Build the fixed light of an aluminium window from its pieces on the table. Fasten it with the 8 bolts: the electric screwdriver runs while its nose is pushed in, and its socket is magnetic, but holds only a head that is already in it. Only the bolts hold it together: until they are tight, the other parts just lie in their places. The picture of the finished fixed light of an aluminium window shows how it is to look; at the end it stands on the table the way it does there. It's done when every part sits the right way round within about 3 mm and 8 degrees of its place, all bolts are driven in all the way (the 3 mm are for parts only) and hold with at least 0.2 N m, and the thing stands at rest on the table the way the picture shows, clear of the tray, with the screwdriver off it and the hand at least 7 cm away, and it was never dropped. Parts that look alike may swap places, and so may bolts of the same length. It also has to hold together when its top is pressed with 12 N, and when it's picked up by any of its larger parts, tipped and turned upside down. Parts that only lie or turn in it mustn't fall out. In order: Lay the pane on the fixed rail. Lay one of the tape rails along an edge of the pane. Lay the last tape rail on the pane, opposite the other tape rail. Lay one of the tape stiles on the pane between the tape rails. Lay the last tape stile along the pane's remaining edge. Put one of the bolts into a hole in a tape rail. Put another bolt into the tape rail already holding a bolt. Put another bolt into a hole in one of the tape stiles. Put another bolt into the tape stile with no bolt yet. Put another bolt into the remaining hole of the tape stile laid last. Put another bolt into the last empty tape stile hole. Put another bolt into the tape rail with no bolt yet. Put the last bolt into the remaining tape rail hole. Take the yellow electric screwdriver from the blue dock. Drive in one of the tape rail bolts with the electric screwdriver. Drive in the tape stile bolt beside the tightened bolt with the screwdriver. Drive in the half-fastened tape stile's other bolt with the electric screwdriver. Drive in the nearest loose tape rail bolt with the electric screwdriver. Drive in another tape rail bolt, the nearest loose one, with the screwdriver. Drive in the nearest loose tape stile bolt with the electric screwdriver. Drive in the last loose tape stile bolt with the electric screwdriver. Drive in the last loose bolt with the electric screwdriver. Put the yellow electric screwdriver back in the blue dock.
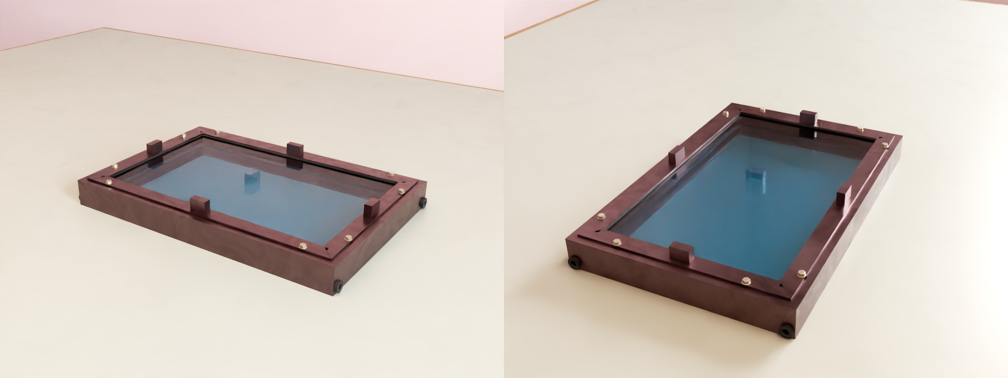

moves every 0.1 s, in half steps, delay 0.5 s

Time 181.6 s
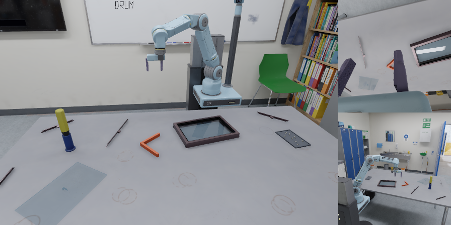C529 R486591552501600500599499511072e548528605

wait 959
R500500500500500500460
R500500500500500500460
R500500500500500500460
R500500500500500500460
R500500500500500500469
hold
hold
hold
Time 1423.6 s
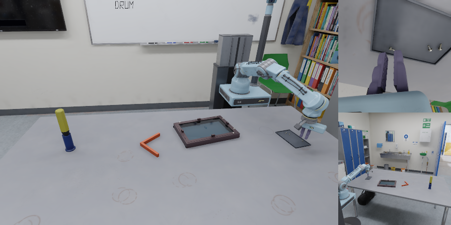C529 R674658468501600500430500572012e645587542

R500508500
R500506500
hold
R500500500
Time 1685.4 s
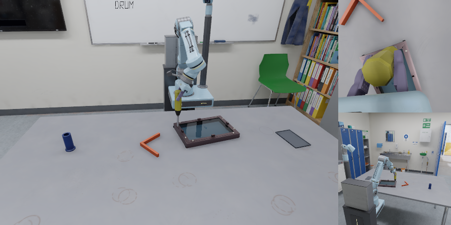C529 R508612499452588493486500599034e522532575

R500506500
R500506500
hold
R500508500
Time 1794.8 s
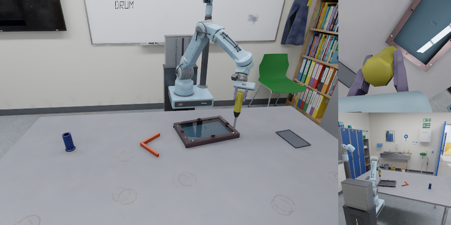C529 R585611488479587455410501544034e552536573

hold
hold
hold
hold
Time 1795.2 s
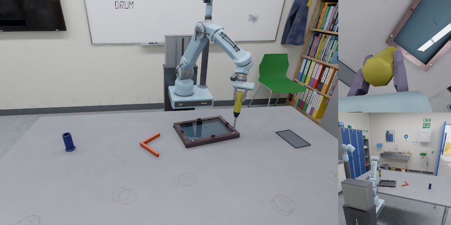C529 R584611488479587456410501544034e552536572

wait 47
R501504502
R504504505499500503500
R509504507498500505500
R512504508497500508500
R513504510497500508500
R507504506
R502506499
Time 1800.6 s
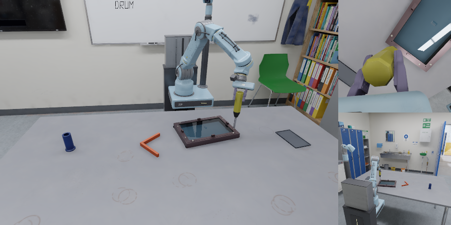C529 R585611488479587455410501544034e552536573

R506506493507500506500
R517504493507500512500
R520506501501502514500
R517506510495500510500
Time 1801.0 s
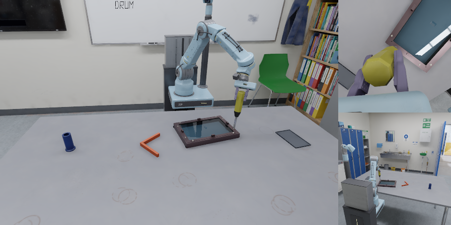C529 R587611490474584452410498544034e556536574

R508506516490500506500
R499504520489500500500
R487504516491500493500
R482504509496498489500
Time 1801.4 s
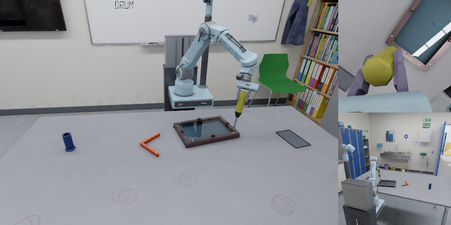C529 R590612489468583454411491544034e560538572

R480504499502500488500
R484502491508500488500
R489502487510500492500
R494502490507500497500
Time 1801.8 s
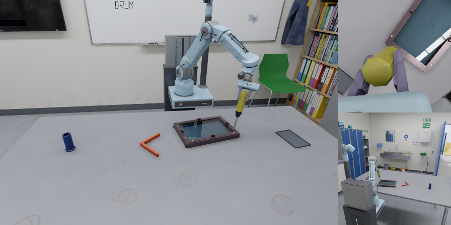C529 R590612493469578447411494544034e560536577

R496504489507500497500
R495504487509500496500
R495504487509500496500
R496502491507500497500
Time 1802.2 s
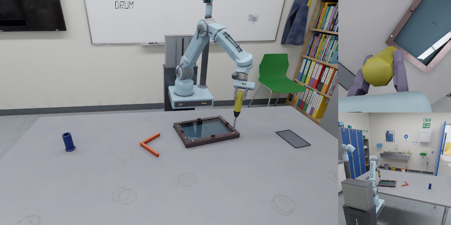C529 R586612491476583449410501544034e555534576

R495502493
R497502497504500499500
hold
R500502500
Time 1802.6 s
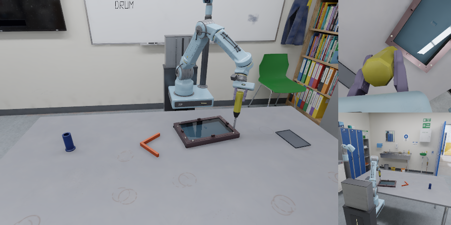C529 R585612489478586454410500544034e553536573

hold
hold
hold
hold
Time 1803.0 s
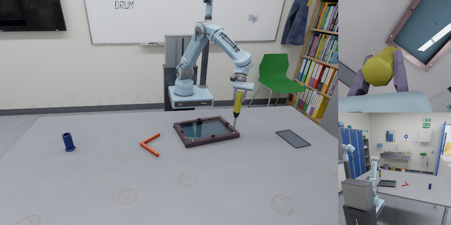C529 R584612488479587456410501544034e552536572

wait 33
R500504500
R498506501
R498506501
hold
R500506500
hold
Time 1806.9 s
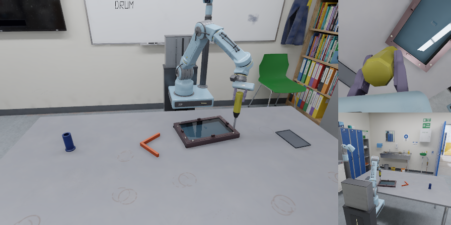C529 R584612488479587456410501544034e552536572

R500506500
hold
R500506500
R500508500
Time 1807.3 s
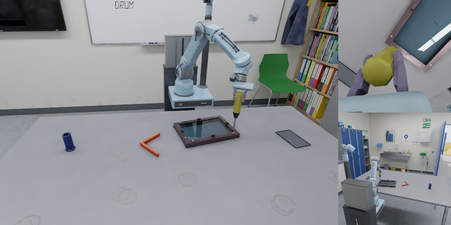C529 R584612488479587456410501544034e552536572

hold
hold
hold
hold
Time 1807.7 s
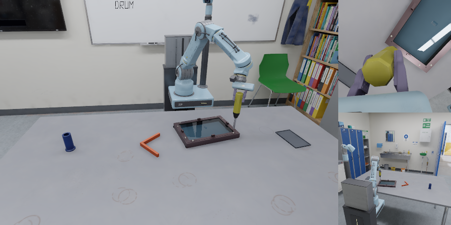C529 R584613488479587456410501544034e552536572

hold
R500506500
R500508500
hold
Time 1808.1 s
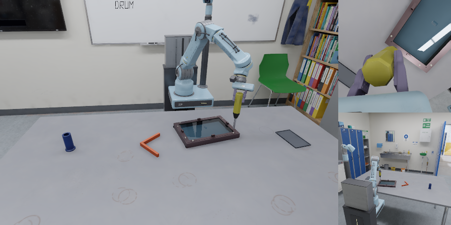C529 R584613488479587456410501544034e552536572

hold
hold
hold
hold
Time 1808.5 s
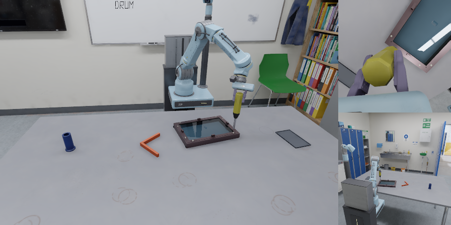C529 R584613488479587456410501544034e552536572

hold
R499508498
hold
R500506500
